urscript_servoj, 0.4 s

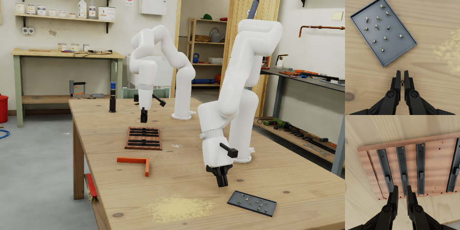R joints 142 -38 -98 130 -49 55 -81, 397 -46 94, 1 0 -100, 41 91 0, 16. L joints -10 -3 -32 159 -80 26 129, 291 587 43, -6 50 -86, 99 13 0, 6. Camera 874 1490 560, -37 -89 -27, -93 36 7
servoj([2.4767, -0.6648, -1.7051, 2.2767, -0.8487, 0.9569, -1.4108]) # right
rq_move(209) # right
servoj([-0.1746, -0.0514, -0.5652, 2.7732, -1.3971, 0.4565, 2.2581]) # left
rq_move(237) # left

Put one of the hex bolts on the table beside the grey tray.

servoj([1.9660, -0.6291, -1.4253, 2.5242, -0.8246, 0.9163, -1.3206]) # right
servoj([-0.1761, 0.0101, -0.5668, 2.7584, -1.4572, 0.4150, 2.3252]) # left
rq_move(245) # left
